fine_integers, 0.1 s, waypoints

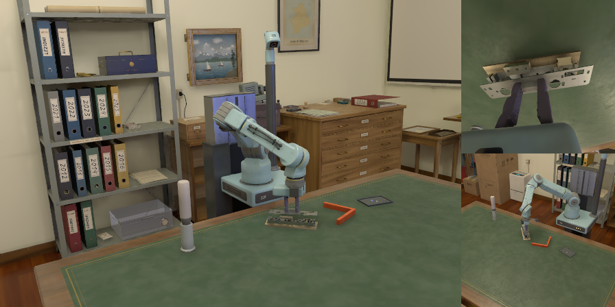R 576 -182 60, 0 1 -100, 69 73 1, 25. Base. Camera 1636 -1056 608, -84 49 -24, 51 86 -4
57610,-18228,6043,-11598,-29126,-130,2488,0,0,0

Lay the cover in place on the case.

57641,-19113,5060,-12197,-28877,23,1536,-19,59,1
